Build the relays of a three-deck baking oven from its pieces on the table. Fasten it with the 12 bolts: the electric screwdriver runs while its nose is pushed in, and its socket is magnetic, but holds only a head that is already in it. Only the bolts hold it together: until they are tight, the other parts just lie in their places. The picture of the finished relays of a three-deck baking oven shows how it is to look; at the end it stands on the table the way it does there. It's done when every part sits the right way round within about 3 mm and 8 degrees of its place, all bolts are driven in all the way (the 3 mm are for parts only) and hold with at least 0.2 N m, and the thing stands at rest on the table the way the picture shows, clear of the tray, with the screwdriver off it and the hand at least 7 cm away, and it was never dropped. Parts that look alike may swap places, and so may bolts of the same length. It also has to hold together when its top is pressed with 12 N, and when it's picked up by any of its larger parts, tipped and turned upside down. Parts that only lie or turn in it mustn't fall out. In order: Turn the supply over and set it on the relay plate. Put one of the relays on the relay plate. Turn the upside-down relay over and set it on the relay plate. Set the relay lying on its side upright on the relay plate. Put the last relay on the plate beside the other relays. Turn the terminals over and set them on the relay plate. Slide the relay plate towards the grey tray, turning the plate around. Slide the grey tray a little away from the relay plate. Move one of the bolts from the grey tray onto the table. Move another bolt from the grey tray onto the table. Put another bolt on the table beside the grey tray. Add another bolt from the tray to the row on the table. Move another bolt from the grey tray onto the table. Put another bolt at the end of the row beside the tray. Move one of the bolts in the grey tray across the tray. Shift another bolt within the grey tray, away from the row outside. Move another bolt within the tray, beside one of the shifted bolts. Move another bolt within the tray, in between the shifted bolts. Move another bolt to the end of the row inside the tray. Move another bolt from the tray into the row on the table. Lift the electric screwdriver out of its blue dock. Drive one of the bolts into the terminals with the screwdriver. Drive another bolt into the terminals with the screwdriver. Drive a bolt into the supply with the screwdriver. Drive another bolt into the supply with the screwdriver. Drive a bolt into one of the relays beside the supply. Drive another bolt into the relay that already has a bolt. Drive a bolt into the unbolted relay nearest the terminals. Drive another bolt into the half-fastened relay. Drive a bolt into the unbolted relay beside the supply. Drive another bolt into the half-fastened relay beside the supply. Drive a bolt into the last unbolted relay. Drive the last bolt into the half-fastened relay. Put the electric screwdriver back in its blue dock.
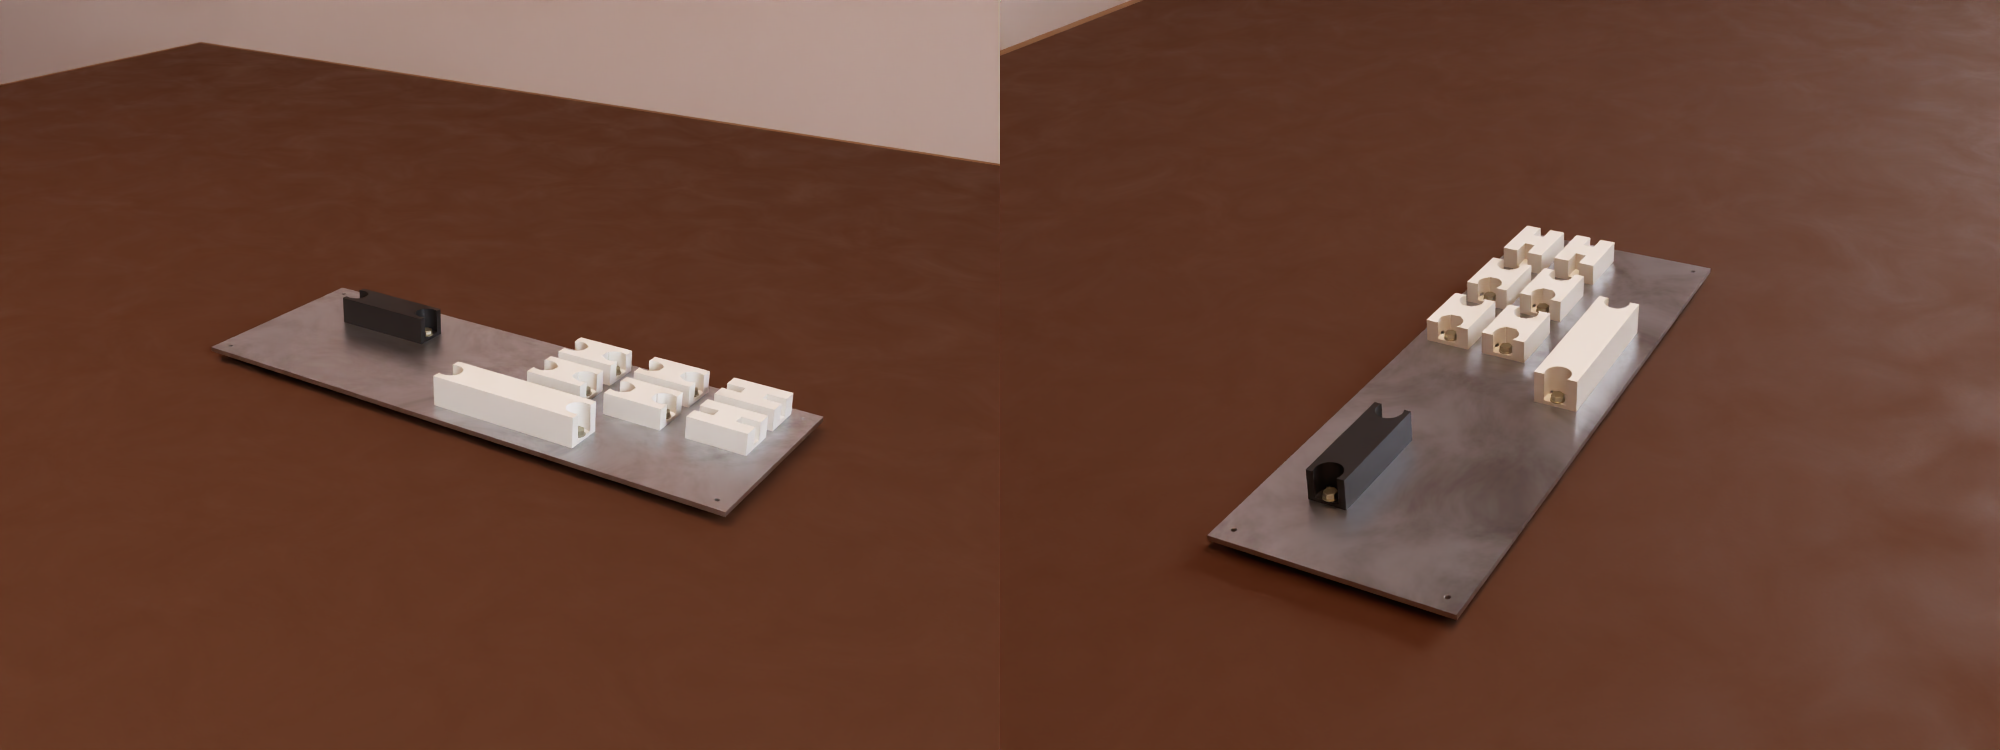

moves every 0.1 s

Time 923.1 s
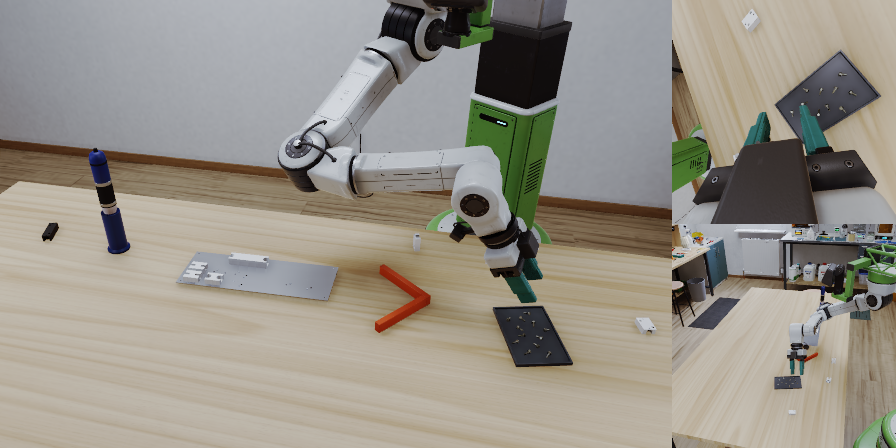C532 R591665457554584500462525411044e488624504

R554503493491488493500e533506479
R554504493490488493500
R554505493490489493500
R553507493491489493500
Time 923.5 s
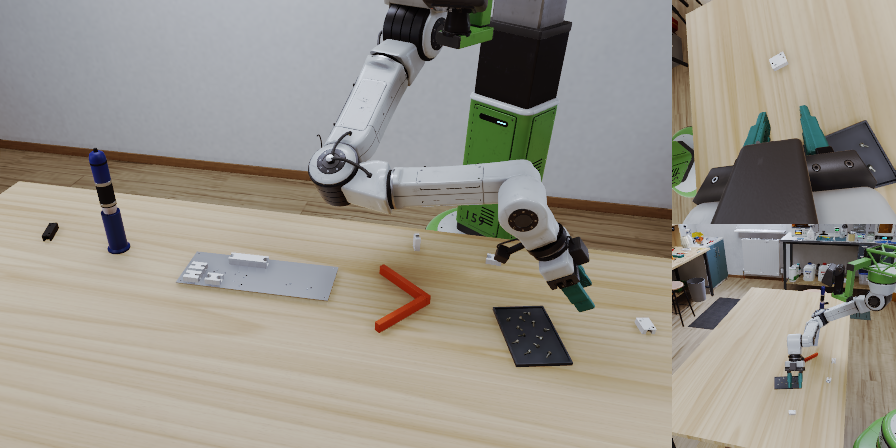C532 R614667454562579500480515403044e503627496

R551508494491489493500
R546510494491491494500e532503489
R539511494491492494500
R529511495493494495500
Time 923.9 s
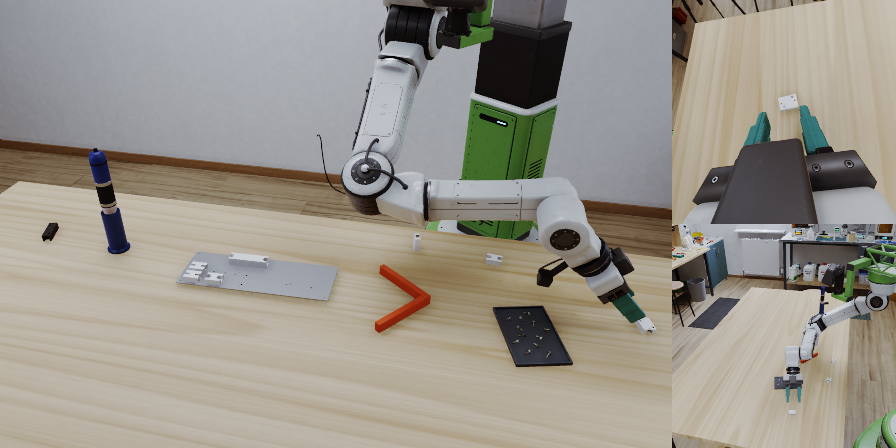C532 R634671451568573500496504400044e517629491

R520509497496496497500
R510505498
R503502498499500499500
hold
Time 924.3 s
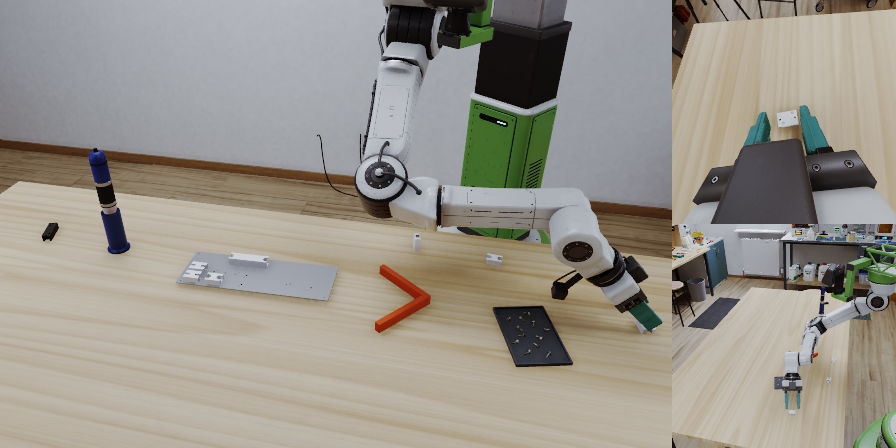C532 R639674451571571500500500400044e521630490

hold
hold
hold
hold
hold
hold
hold
R500500500
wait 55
R500501500
R500504500
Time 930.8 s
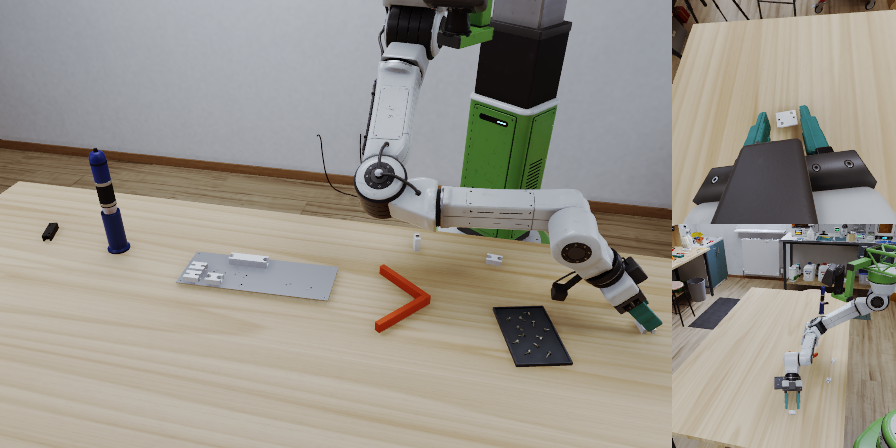C532 R639674450571571500499500400044e521630490

R499507500
R499508500
R499507499
R500505499
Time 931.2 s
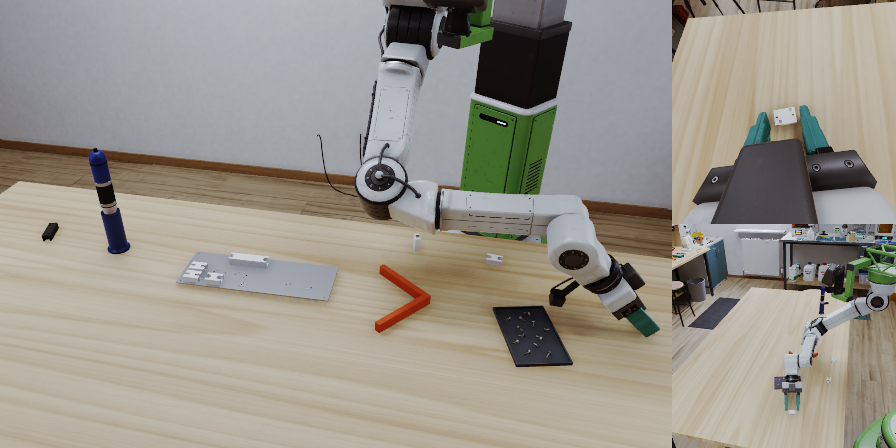C532 R639677450571571500499500400044e522631491

R500503500
hold
hold
R500499500500499500476
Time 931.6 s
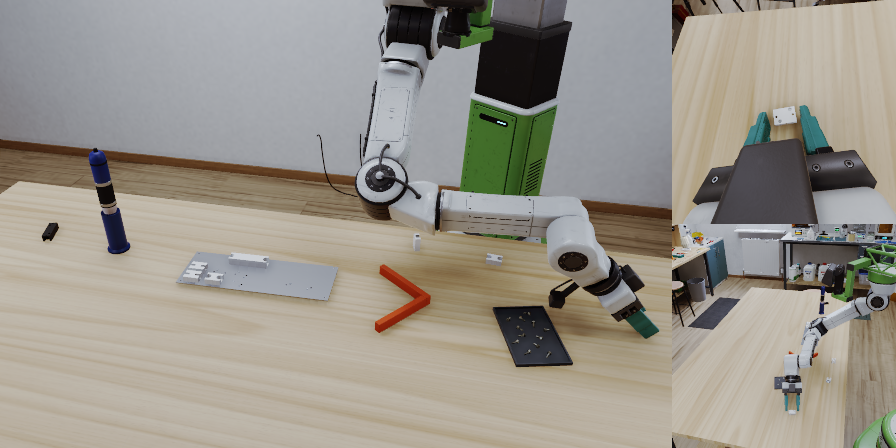C532 R639678450571571500500500400044e522632491

hold
hold
hold
hold
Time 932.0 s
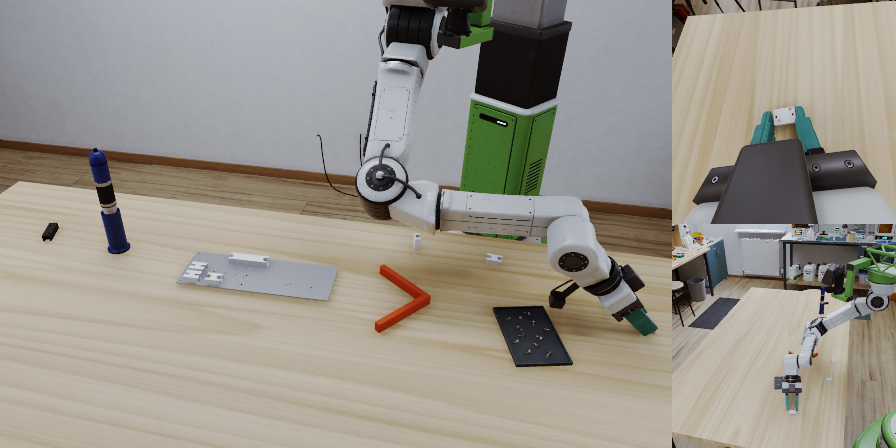C532 R639678450571571500500500400031e522631491

hold
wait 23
R500499500
R500497500
R500494500498500501500
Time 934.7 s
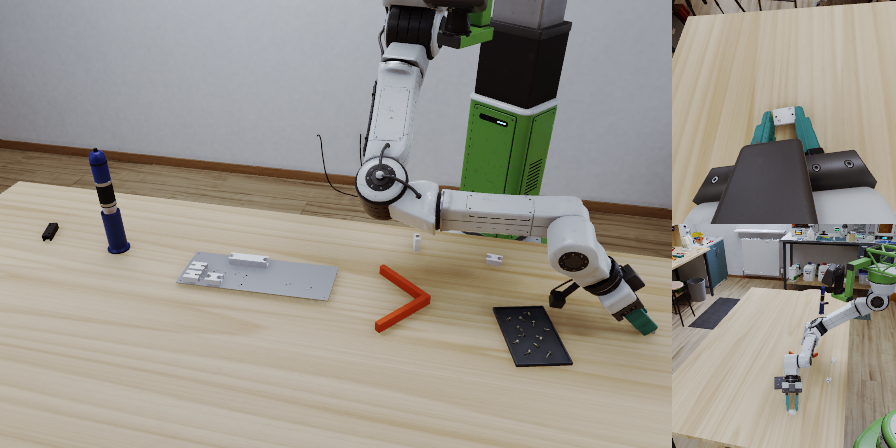C532 R639677450571571500500500400031e522631491

R500492500497500503500
R501492500494499506500
R501492500491497509500
R501494501488496512500
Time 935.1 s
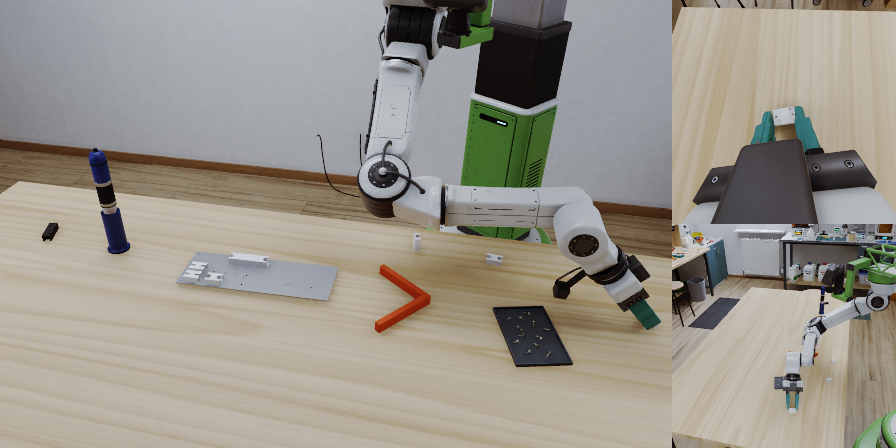C532 R639674450565576496503492400031e523628488

R501497501485495515500e513482486
R502499501484494518500
R502498501484494519500
R501499501485494519500
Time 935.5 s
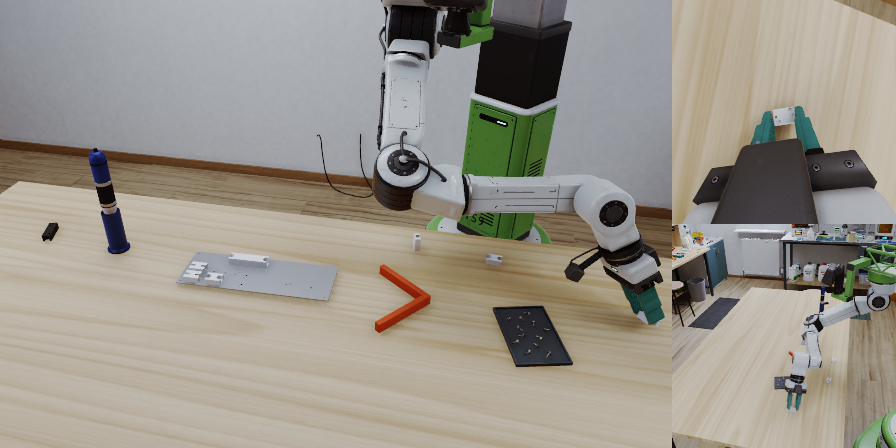C532 R640673450546587482515472405031e530620482

R501499501486493520500
R501500501487493521500e532474486
R501500501488493521500
R500500501489492522500
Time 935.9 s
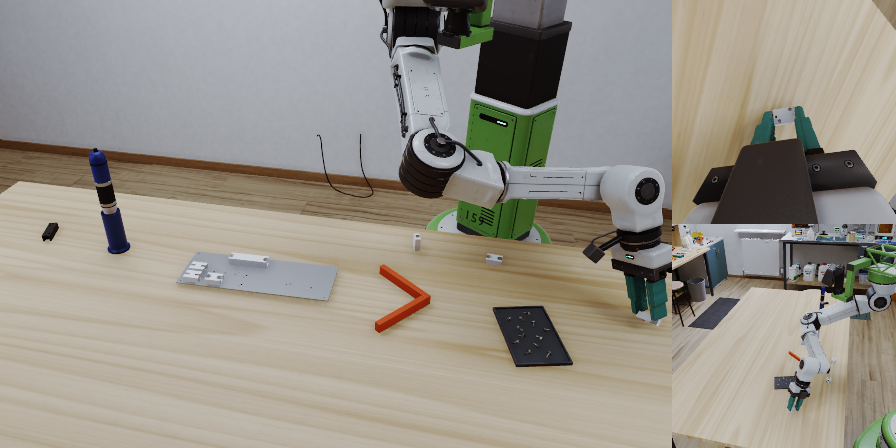C532 R640673451521592468535462414031e543610477

R501499501490492522500
R501499500491493523500
R500499501492493523500
R501499501493493523500
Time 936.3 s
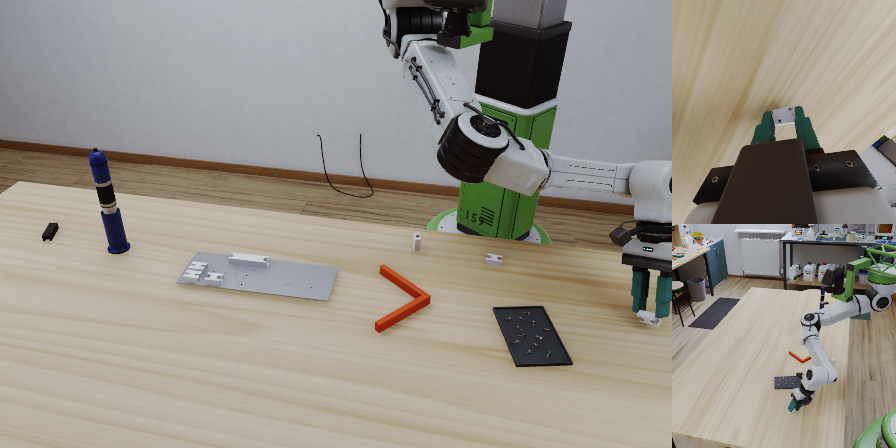C532 R640673451495590457556467424031e559603476

R501500501494493524500e544486508
R501500501495494524500
R501500501496495524500
R501502501498495522500
